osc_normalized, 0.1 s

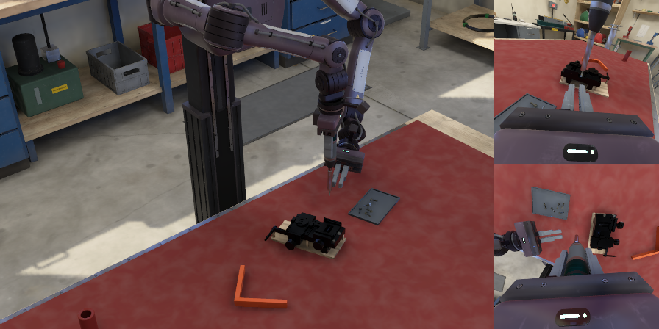R 459 14 245, 1 0 -100, 56 -83 0, 34. L 430 71 92, 57 -80 -20, -80 -59 11, 8. Base. Camera 1619 -1061 1263, -68 47 -56, 59 80 -5

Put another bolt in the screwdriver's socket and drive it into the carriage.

[0.057, -0.134, -0.018, -0.001, 0.000, 0.015, 1.00, 0.026, 0.008, -0.008, -0.051, 0.251, 0.084, 0.84, 0.000, 0.000, 0.000]
